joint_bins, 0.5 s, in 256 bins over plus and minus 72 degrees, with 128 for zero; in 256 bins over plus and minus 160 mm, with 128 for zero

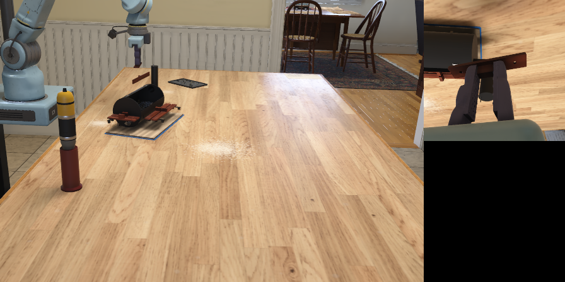R joints 11 23 -6 101 -15 65 -39, 528 -126 171, 0 0 -100, -6 100 0, 17. Torso joints 405. Base. Camera 852 -1799 488, -3 94 -34, 100 5 3

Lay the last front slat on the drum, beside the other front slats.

155 132 134 118 123 135 65 55 128 128 128 128
